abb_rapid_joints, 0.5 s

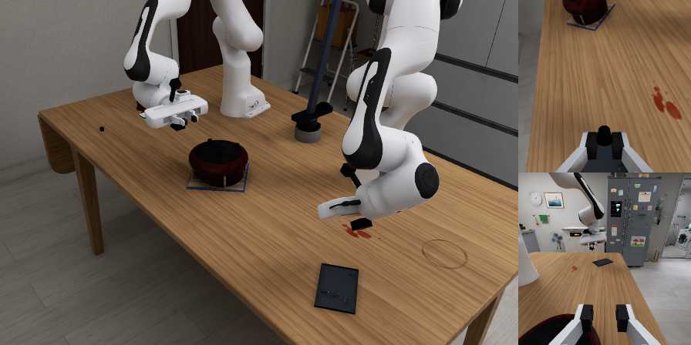R joints -5 22 25 129 102 73 27, 528 -10 228, 0 100 -2, 100 0 1, 24. L joints -37 12 1 134 37 69 11, 445 524 151, -1 -70 -71, -95 22 -21, 15. Camera 1236 1090 859, -57 -63 -53, -75 66 3
T_ROB_R: MoveAbsJ [-4.7,22.3,24.7,129.3,101.7,72.7,26.7], vmax, fine, tool0;
T_ROB_R: g_MoveTo 24.4;
T_ROB_L: MoveAbsJ [-37.3,11.9,1.0,134.4,36.8,69.1,11.1], vmax, fine, tool0;
T_ROB_L: g_MoveTo 15.1;

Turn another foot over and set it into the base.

T_ROB_R: MoveAbsJ [-2.7,24.2,26.0,126.9,103.8,70.7,26.9], vmax, fine, tool0;
T_ROB_L: MoveAbsJ [-32.9,14.4,6.9,132.3,51.2,76.6,18.7], vmax, fine, tool0;
T_ROB_L: g_MoveTo 10.5;
